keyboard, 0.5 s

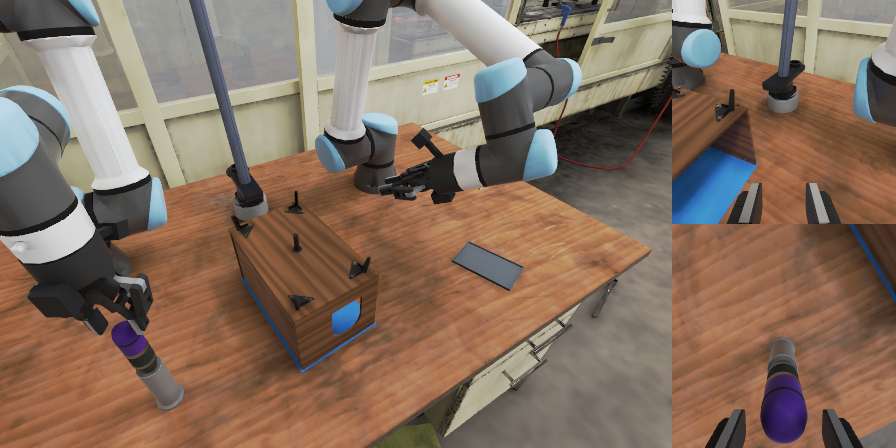R -311 399 279, 1 100 0, 100 -1 0, 52. L 116 402 617, -76 48 44, 50 0 86, 30. Camera 1394, -1 64 77, 100 2 0

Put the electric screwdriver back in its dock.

R> d1 r44
